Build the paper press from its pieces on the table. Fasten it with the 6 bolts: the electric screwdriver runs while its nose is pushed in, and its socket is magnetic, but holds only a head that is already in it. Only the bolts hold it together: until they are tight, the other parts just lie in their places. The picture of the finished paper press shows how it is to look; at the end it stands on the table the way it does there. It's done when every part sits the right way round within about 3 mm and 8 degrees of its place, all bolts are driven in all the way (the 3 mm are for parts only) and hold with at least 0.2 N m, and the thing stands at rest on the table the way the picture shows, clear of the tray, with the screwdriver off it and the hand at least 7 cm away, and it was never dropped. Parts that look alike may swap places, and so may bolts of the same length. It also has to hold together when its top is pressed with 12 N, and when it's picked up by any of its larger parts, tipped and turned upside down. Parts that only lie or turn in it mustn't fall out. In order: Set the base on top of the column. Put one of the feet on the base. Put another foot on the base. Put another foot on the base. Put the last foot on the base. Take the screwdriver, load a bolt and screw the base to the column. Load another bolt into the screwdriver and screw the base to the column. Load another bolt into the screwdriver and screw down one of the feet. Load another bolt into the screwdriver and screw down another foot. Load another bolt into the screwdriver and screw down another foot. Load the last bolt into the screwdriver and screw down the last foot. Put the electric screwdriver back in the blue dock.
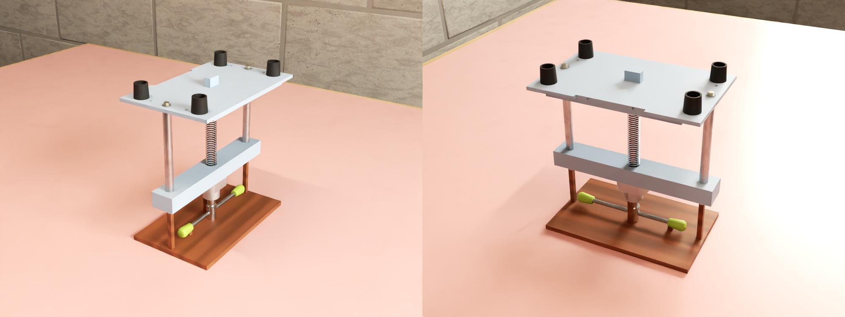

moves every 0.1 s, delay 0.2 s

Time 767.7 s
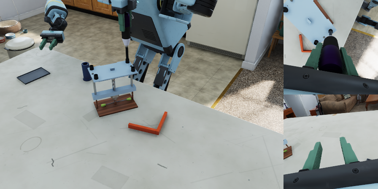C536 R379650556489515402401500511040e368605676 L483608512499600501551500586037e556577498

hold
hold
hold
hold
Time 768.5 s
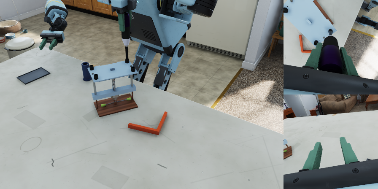C536 R379650556489515402401500511040e368605676 L484608512499600501551500586037e556577498

hold
hold
hold
L499502500
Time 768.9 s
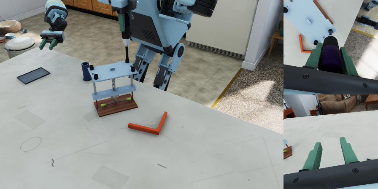C536 R379650556489515402401500511040e368605676 L484608512499600501551500586037e556577498

L499499500
L499496500
L500495500
L501494500
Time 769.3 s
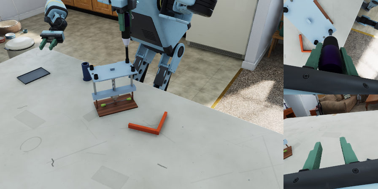C536 R379650556489515402401500511040e368605676 L483607512499600501551500586037e556577498

hold
hold
hold
hold
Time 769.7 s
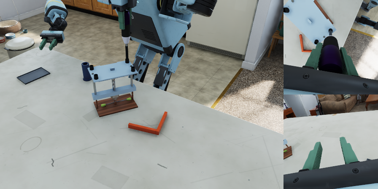C536 R379650556489515402401500511040e368605676 L484606512498600501551500586037e556577498

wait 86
L499499500
L499499501
L499500501
L499501501
L500502500
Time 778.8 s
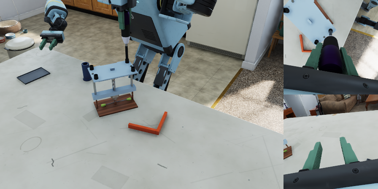C536 R379650556489515402401500511040e368605676 L483606512499600501551500586037e556577498

L500503500
L500504500
L500504500
L500505500
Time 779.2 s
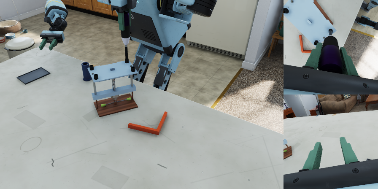C536 R379650556489515402401500511040e368605676 L483607512499600501551500586037e556577498

hold
hold
hold
hold
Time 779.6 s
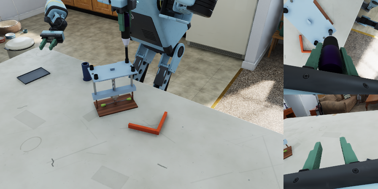C536 R379650556489515402401500511040e368605676 L483608512499600501551500586037e556577498

L500504500
hold
hold
hold
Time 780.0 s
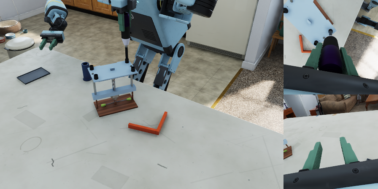C536 R379650556489515402401500511040e368605676 L483608512499600501551500586037e556578498

hold
hold
L500504500
hold
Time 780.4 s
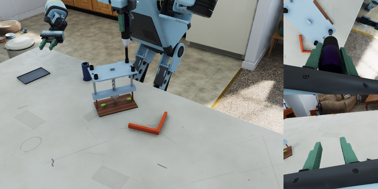C536 R379650556489515402401500511040e368605676 L483608512499600501551500586037e556578498

hold
hold
hold
L500504500
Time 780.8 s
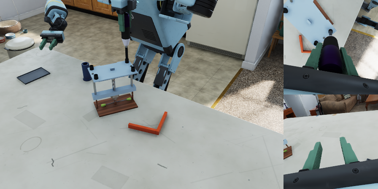C536 R379650556489515402401500511040e368605676 L483609512498600501551500586037e556578498

hold
hold
hold
hold
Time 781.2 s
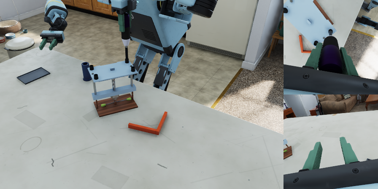C536 R379650556489515402401500511040e368605676 L483609512498600501551500586037e556578498

L500504500
hold
hold
hold
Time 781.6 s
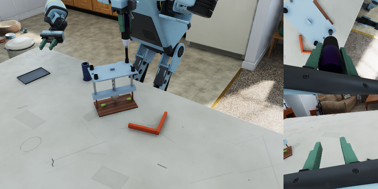C536 R379650556489515402401500511040e368605676 L483609512498600501551500586037e556578498

L500504500
hold
hold
hold
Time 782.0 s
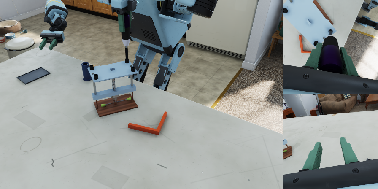C536 R379650556489515402401500511040e368605676 L483609512498600501551500586037e556578498

L499504500
hold
L500504500
hold
